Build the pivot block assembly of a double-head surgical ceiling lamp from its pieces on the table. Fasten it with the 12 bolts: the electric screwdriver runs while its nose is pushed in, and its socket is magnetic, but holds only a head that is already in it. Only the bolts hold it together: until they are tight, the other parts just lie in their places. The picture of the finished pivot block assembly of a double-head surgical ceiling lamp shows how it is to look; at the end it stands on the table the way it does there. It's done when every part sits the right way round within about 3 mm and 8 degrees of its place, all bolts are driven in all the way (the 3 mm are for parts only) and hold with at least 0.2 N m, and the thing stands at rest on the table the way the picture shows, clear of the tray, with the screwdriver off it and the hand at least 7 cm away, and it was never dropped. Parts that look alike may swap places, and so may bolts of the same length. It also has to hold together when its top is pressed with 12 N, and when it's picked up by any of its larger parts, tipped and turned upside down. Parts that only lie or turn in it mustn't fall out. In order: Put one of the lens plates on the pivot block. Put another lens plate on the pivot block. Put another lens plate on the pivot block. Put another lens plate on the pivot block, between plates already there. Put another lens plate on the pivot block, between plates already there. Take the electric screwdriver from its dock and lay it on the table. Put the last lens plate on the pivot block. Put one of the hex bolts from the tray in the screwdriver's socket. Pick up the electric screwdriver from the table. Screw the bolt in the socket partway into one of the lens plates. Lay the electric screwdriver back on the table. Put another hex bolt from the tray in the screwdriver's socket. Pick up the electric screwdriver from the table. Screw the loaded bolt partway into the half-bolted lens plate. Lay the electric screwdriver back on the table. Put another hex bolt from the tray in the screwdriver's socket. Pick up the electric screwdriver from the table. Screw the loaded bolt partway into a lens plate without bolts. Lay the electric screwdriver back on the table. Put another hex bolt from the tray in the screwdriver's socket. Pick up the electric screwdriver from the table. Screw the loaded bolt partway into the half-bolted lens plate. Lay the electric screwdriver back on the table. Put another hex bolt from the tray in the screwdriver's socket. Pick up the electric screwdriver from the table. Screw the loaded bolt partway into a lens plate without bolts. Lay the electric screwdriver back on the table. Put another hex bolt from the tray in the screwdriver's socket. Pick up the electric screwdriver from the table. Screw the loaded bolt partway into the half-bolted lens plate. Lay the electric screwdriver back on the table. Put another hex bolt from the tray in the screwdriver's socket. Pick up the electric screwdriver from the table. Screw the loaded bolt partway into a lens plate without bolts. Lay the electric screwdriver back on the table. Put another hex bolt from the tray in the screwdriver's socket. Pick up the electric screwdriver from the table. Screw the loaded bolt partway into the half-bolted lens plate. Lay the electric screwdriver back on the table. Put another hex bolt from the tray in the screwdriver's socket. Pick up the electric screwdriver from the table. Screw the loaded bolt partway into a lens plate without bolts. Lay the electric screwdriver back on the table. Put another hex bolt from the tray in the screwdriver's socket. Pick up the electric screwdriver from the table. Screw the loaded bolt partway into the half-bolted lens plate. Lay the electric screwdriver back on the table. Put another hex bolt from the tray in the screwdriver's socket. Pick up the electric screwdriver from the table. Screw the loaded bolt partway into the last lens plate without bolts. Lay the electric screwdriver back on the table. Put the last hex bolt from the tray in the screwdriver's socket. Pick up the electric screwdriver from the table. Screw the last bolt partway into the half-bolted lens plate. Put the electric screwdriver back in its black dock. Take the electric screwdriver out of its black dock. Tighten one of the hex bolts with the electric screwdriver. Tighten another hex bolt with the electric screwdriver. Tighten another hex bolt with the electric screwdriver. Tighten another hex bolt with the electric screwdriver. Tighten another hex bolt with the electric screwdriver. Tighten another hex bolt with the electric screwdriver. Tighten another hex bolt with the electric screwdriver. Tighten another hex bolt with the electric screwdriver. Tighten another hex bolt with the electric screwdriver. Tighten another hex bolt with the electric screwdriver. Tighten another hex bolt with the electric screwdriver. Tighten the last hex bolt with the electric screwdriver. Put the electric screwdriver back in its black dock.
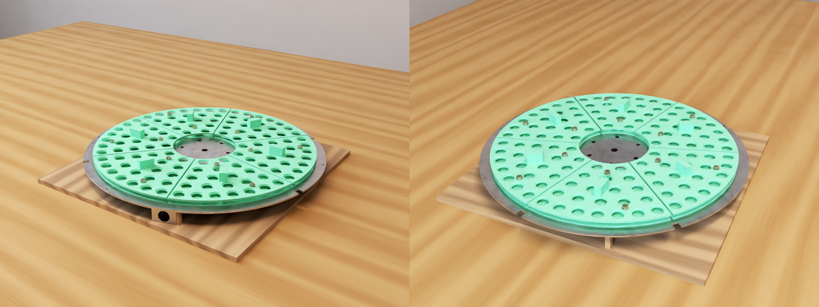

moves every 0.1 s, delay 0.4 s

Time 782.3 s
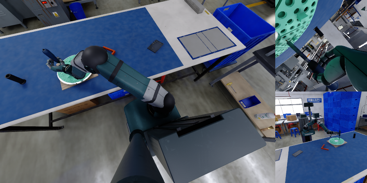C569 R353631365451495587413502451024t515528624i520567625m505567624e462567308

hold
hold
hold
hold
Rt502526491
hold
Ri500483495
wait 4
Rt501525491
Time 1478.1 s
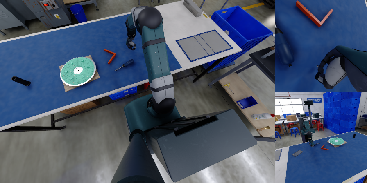C569 R490663417549585480428553546000t518541606i519553607m506545563e510559344

R471500473486460497500
R473499472485460498500
R475499471485461499500
R477500470484462499500
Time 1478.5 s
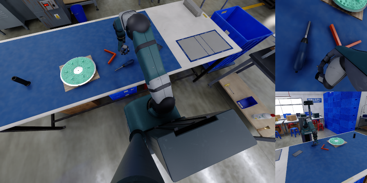C569 R476663407562578500422562489000t518541606i519553606m506545563e499563343

R478500470482462500500
R478499471481462501500
R479499471481463502500i500498499
R479498471480464502500
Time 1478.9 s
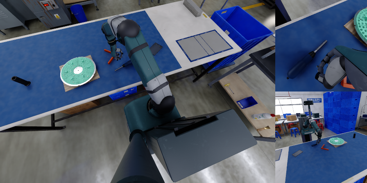C569 R464663396558579520447556436000t518541606i519553606m506545563e490567340

R481499471478465502500
R482500473478467502500
R484505476480472503500
R488513481483478502500
